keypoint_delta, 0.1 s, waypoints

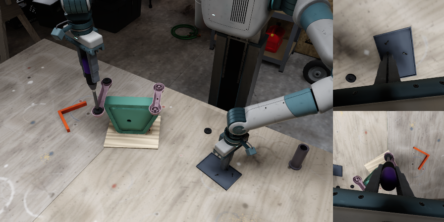R -245 615 794, -1 100 0, -75 -1 66, 33. L 225 959 684, -3 100 5, -77 1 -63, 2. Base. Camera 976, 0 70 72, 100 0 0

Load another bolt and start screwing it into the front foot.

R500503500493499507508500494 L502500500500499503494500497 B500500500
